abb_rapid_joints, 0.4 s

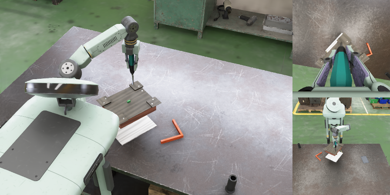R joints -48 119 75 78 63 109 -51, 742 21 341, 0 0 -100, 21 -98 0, 27. Torso joints 615. Base. Camera -530 -610 1448, 67 29 -69, 39 -92 -1
MoveAbsJ [-47.8,119.3,75.3,78.1,63.0,108.6,-50.8], vmax, fine, tool0;
g_MoveTo 26.7;
Set_torso [614.6];
Set_base [0.0,0.0,0.0];

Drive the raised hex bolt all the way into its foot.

MoveAbsJ [-47.0,117.2,72.9,78.0,65.3,110.7,-31.3], vmax, fine, tool0;
g_MoveTo 0.0;
Set_base [-0.1,-0.1,0.0];
